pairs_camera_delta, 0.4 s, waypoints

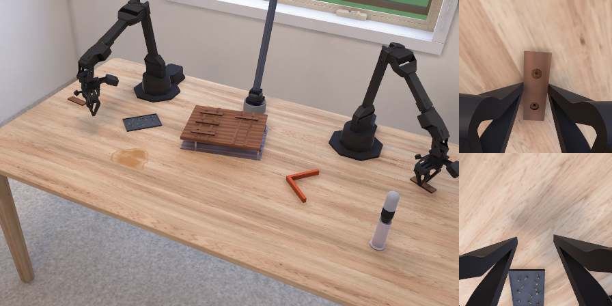R -550 -171 1897, -4 81 58, -41 -55 73, 48. L 709 108 1723, -4 80 59, 81 -32 50, 29. Camera 1085, 4 -81 -59

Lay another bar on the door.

R: position x=-53 y=-38 z=+56 rotation rx=-0.7 ry=+17.8 rz=+13.0 grip=-1 | L: position x=+0 y=+0 z=+0 rotation rx=+0.1 ry=+0.0 rz=+0.1 grip=-10
